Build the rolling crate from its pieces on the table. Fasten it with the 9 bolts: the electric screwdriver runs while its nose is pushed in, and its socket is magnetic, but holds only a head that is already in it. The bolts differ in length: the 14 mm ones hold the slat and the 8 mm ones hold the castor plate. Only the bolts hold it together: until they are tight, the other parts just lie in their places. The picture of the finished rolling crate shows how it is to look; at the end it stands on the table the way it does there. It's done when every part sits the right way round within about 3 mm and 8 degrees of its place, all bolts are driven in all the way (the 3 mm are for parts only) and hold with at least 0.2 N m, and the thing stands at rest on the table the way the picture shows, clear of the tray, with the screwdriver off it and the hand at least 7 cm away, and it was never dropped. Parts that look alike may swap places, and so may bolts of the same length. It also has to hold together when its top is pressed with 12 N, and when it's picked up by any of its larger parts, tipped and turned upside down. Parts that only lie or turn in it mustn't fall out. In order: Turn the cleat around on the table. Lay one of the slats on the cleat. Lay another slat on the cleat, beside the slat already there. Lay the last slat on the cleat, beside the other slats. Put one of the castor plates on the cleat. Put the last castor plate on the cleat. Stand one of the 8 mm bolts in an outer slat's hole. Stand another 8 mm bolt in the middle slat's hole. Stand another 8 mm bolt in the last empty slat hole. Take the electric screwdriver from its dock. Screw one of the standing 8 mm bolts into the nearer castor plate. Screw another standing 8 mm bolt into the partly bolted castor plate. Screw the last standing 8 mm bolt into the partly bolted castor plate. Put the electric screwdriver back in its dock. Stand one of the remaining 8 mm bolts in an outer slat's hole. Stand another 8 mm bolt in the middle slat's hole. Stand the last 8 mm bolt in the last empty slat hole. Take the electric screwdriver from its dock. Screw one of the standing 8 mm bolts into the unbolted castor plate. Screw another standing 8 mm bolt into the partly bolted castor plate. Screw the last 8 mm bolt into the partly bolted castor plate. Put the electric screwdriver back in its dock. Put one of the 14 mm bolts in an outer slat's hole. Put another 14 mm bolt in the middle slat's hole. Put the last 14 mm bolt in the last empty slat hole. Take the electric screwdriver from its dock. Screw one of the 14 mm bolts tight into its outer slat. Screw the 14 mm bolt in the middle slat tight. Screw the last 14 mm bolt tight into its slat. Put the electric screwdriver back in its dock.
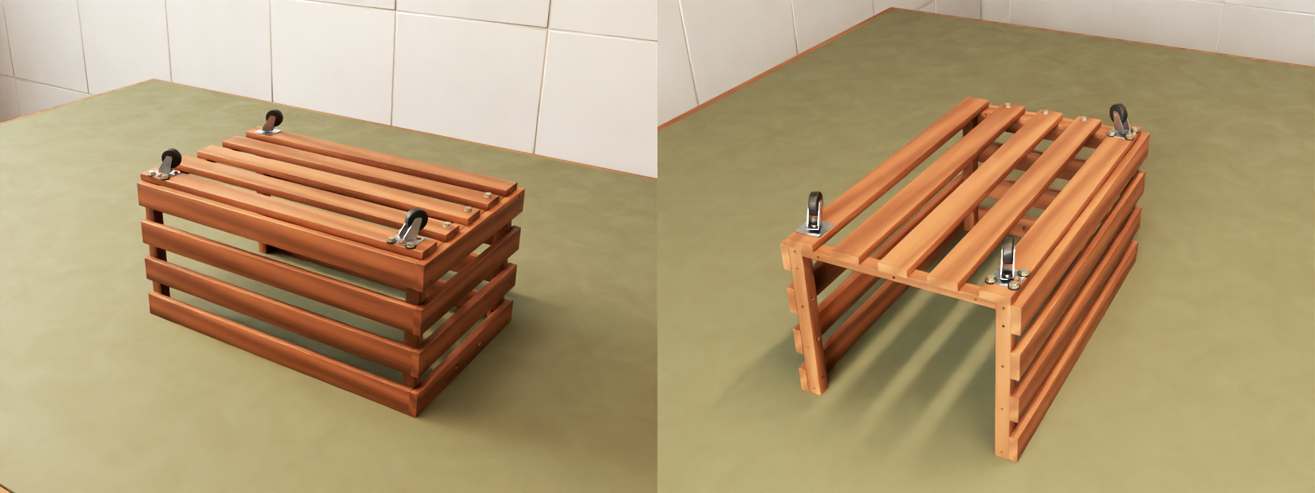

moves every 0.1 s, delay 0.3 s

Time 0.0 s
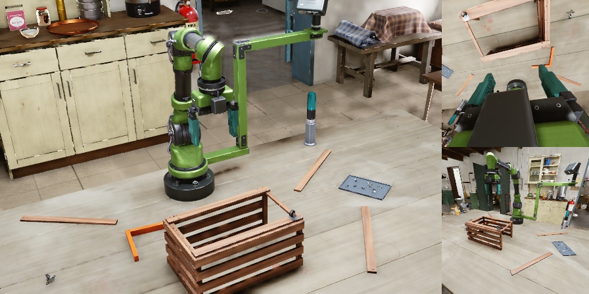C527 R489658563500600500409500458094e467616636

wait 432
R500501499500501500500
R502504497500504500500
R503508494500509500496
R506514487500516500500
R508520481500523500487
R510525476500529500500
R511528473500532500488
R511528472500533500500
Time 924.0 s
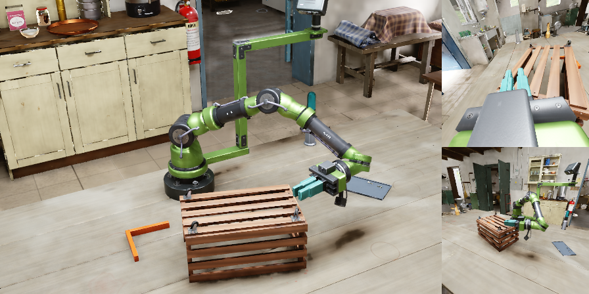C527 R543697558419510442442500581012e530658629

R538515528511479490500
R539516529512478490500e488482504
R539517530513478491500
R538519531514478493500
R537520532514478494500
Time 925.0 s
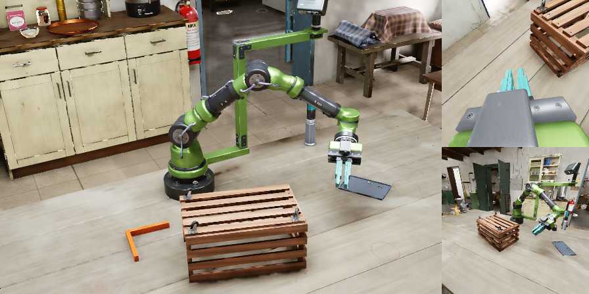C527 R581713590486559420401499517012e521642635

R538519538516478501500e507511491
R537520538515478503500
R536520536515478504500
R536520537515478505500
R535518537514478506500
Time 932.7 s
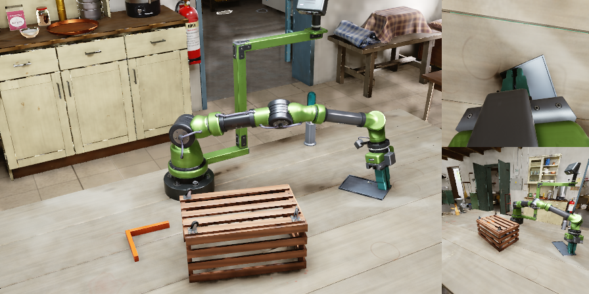C527 R623745636517597482427500431009e538675636

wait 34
R500501500
R500499500
R500496500
R499492500
R498489499500501500500
R495488497500504500500
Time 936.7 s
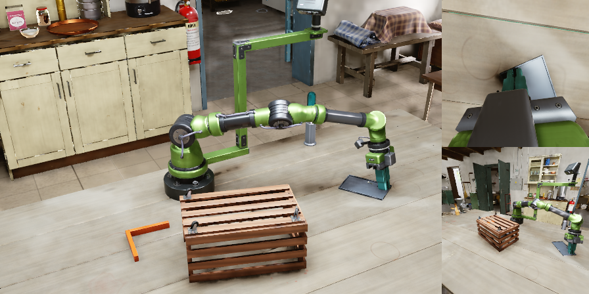C527 R623745635516597482427499431006e538675637

R487486493500509500500e491481486
R477486489500515500500
R467484484500522500500
R461483480500527500500
R459484478500530501500
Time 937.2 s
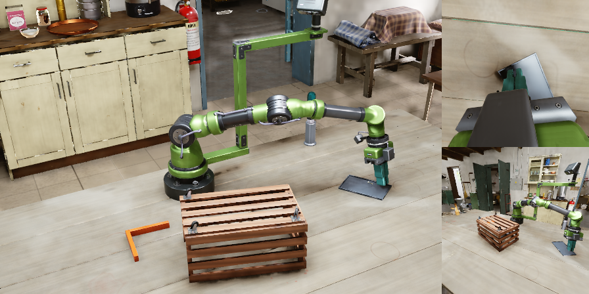C527 R619738633515597481421500439006e534666632

R460485478501531501500
R462484477500532501500
R463482477500533501500
R462481476500534501500e479480490
R462480475499535501500
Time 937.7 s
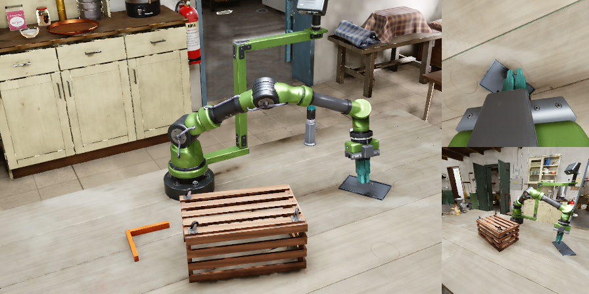C527 R599730622504597476401500486006e522649624

R463482475496534502500
R464484474492532505500
R466484475487528510500
R467482476483523514500
R467479475480516517500
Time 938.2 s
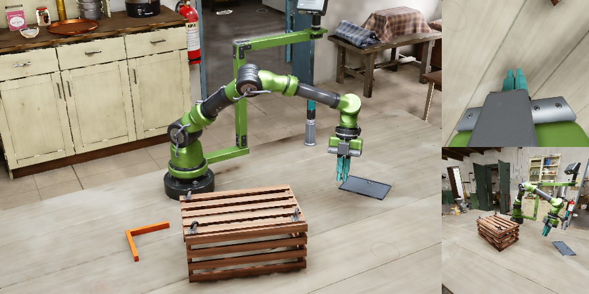C527 R579720609486596475412500547006e513639622

R467477472478510520500
R468475470478504523500
R469474469478501524500
R469474468478500525500
R470475467478500525500
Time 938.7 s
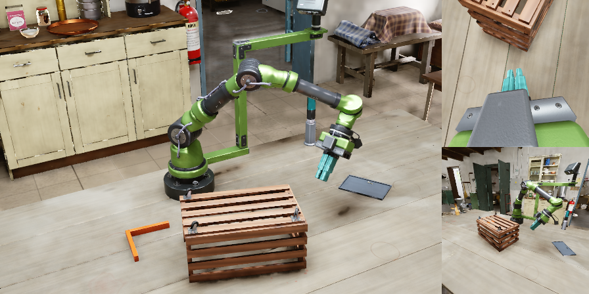C527 R560709594450574454432500573006e517640630

R471477464478500525500e511511505
R474483463479499524500
R480493468482499520500
R488502476486500515500
R494508485492500509500
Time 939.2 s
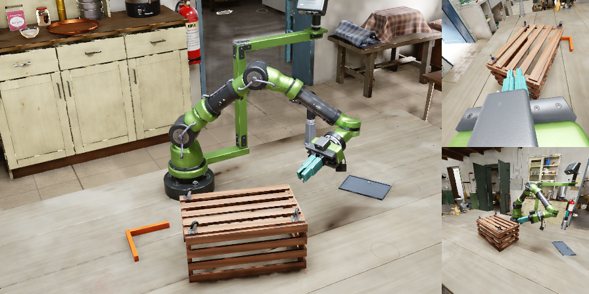C527 R544696576428522434432501574006e523644634

R498511492496499504500
R500509496
R501505499
R501502500
hold
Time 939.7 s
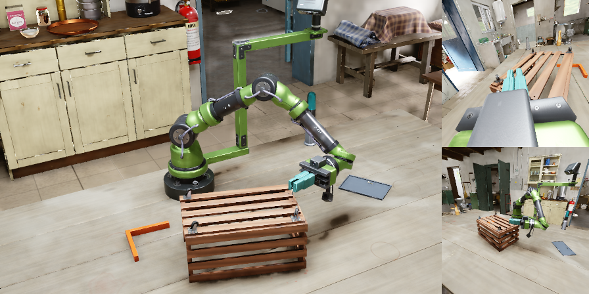C527 R539699566427495432432501573006e528652633

hold
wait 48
R500501500
R500503500
R500506501
R500506501
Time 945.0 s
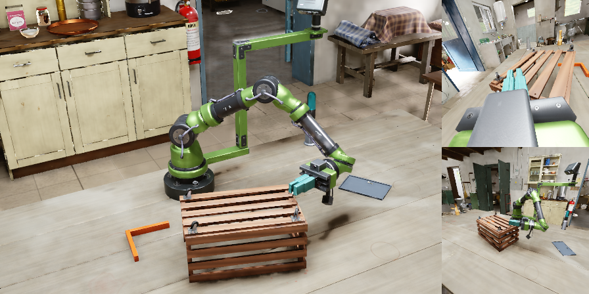C527 R539700566427495432432501573006e528653633

R500505501
R500504500
hold
R499502500
hold
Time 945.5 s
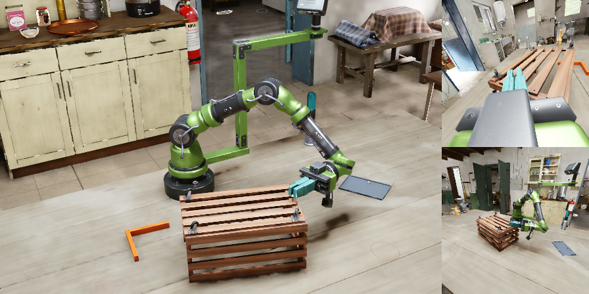C527 R539702566427495432432501573006e529654632

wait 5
R500501500
R501499500
R501497500
hold
hold
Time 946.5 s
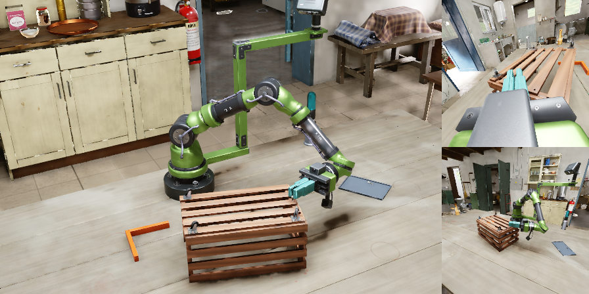C527 R539702566427495432432501573006e529654632

R499502500
R499503500
hold
R500502501
hold
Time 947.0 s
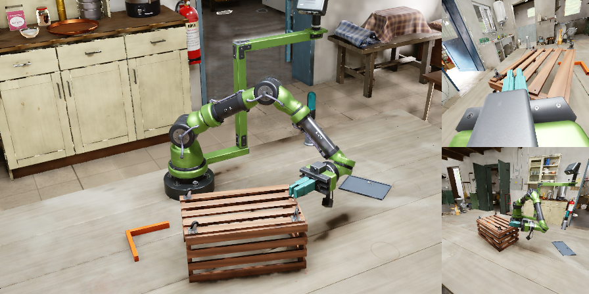C527 R539702566427495432432501573006e529654632

hold
R500500500
hold
hold
hold
R500501500
